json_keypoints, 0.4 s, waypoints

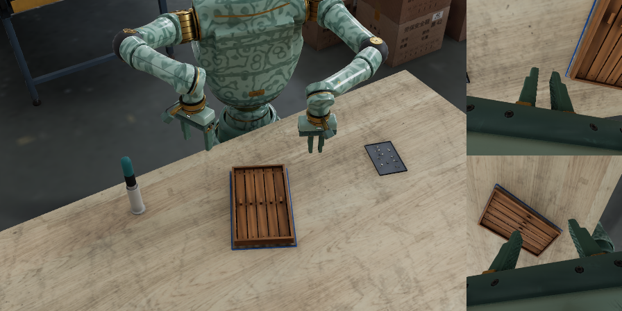R 581 -285 298, 1 0 -100, -79 -61 -1, 70. L 560 79 147, -1 -1 -100, -21 -98 1, 19. Base. Camera 1769 -415 1374, -71 14 -69, 24 97 -5
{"right": {"points": [580.7, -285.0, 417.8, 616.9, -257.2, 298.1, 545.9, -312.1, 297.5]}, "left": {"points": [561.7, 79.9, 267.3, 556.4, 59.6, 147.6, 564.5, 97.4, 147.0]}, "base": [0.0, 0.0, 0.000]}

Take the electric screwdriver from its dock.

{"right": {"points": [544.5, -437.7, 415.1, 587.2, -423.4, 295.2, 502.5, -452.3, 295.0]}, "left": {"points": [561.7, 79.7, 267.4, 556.4, 59.5, 147.6, 564.6, 97.3, 147.1]}}
